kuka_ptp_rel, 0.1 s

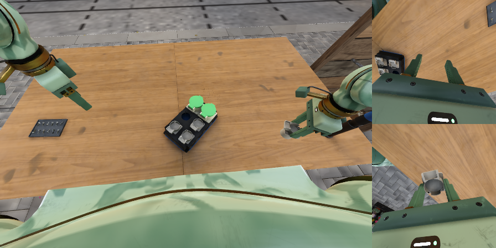R joints 99 101 -103 135 111 -97 3, 289 -411 166, -1 2 -100, 87 -49 -2, 46. L joints 111 67 -98 121 132 -110 44, 411 301 256, 0 0 -100, 72 70 0, 59. Torso joints 312. Base. Camera 139 -6 567, 45 -4 -89, -9 -100 0

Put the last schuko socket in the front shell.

R: PTP_REL {A1 -0.04, A2 -3.77, A3 1.27, A4 0.60, A5 1.56, A6 -0.94, A7 1.05}
R: GRIP(35.5)
L: PTP_REL {A1 0.02, A2 0.05, A3 0.00, A4 0.06, A5 0.01, A6 -0.01, A7 0.01}
